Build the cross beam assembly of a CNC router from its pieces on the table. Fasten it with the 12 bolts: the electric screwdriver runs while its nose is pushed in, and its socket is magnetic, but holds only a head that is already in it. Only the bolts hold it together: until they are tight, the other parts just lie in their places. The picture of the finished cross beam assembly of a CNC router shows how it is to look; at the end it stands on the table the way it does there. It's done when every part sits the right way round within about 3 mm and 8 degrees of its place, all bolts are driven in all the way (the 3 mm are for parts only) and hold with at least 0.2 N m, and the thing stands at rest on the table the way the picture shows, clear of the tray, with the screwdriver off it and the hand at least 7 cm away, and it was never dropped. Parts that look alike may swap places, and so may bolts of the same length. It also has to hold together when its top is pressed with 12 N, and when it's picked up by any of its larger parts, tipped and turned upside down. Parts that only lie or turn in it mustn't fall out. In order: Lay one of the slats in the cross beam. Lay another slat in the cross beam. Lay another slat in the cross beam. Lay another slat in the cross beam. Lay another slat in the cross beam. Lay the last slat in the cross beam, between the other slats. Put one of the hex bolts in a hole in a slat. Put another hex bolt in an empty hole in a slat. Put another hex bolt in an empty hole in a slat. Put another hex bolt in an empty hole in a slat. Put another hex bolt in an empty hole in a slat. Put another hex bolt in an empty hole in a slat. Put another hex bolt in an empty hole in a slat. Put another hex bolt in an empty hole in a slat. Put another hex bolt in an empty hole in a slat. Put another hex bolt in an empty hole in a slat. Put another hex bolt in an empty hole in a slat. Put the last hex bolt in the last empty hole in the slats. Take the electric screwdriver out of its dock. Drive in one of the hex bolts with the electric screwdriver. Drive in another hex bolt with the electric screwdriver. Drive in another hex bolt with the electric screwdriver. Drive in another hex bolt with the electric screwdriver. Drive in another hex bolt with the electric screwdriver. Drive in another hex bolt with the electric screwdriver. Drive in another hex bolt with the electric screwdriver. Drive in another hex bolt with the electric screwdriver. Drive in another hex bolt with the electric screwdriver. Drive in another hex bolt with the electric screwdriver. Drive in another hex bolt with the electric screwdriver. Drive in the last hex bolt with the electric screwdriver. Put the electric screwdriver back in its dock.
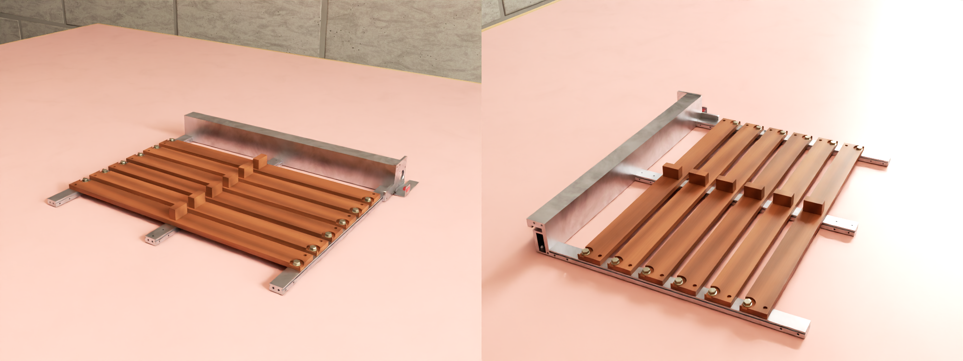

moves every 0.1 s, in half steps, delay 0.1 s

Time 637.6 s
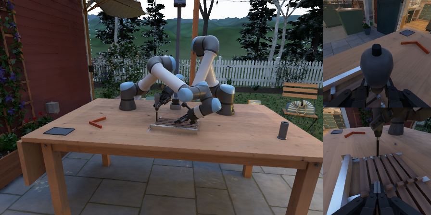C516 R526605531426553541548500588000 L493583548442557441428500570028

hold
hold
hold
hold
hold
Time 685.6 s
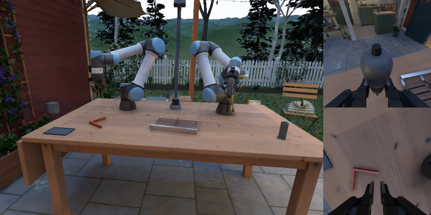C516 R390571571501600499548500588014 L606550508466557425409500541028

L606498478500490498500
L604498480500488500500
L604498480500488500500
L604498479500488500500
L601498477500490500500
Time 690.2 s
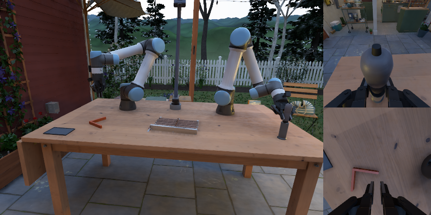C516 R390571571501600499548500588014 L680584492486557419402500518028

hold
hold
hold
L502502500502498500529
hold
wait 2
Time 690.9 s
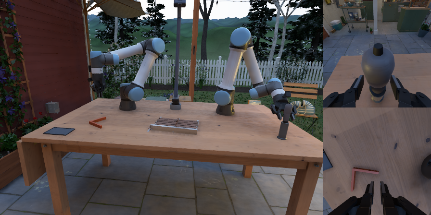C516 R390571571501600499548500588014 L680584492486557419401500517058

L500498502
L502494510
L504486520
L504476534
L506468546
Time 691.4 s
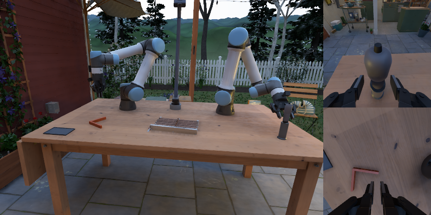C516 R390571571501600499548500588014 L681581496486557419401500517058

L509464549
L509466547
L505474536
L502484524
L500492510
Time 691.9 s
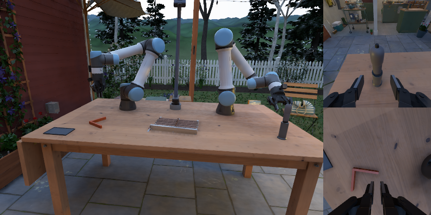C516 R390571571501600499548500588014 L682574507486557419401500517058

hold
L500500500
hold
hold
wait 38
R500500500500500500540
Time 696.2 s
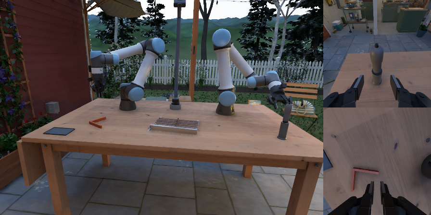C516 R390571571501600499548500588014 L682574507486558419401500517058

R500500500500500500540
R500500500500500500540
R500500500500500500530
hold
hold
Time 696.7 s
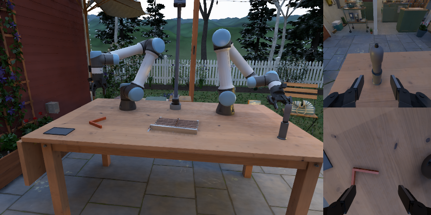C516 R390571571501600499548500588085 L682574507486558419401500517058

hold
hold
hold
hold
hold
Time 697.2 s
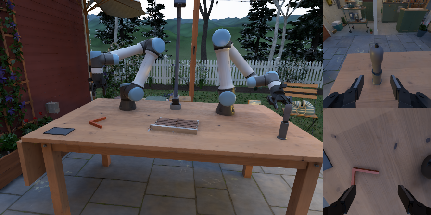C516 R390571571501600499548500588085 L682574507486558419401500517058

hold
hold
hold
hold
hold
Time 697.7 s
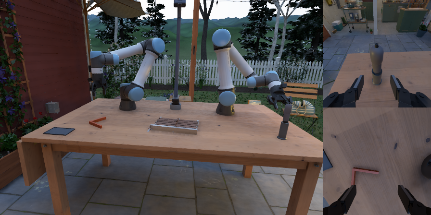C516 R390571571501600499548500588085 L682574507486558419401500517058

done
